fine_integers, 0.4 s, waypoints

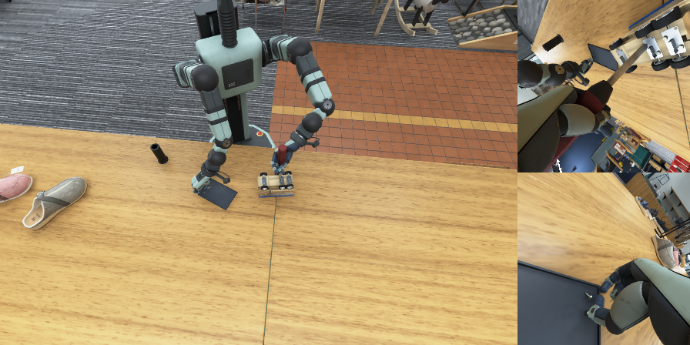R 497 -326 21, 0 -3 -100, 9 -100 3, 0, tips 15 30 90, 15 49 92, 5 36 62, -8 34 55. L 643 -29 210, 80 -47 -38, 60 71 37, 0, tips 15 -54 98, 18 -65 105, 4 -33 102, -10 -49 102. Base. Camera 1013 -270 983, -45 18 -87, 40 92 -1
49729,-32551,2067,31099,1408,-4,17,1469,2985,9031,1536,4891,9177,550,3633,6200,-849,3366,5535,64285,-2851,20952,8906,17488,-812,0,1523,-5352,9848,1782,-6467,10522,402,-3302,10174,-1019,-4925,10214,0,0,0

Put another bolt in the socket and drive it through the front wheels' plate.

49728,-32556,2066,31100,1407,-4,0,1463,3013,9028,1517,4849,9192,469,3643,6208,-851,3395,5531,64220,-2860,20251,8910,17526,-821,0,1762,-7755,8047,1782,-5694,10531,487,-2629,9788,-1019,-4991,10215,35,44,5
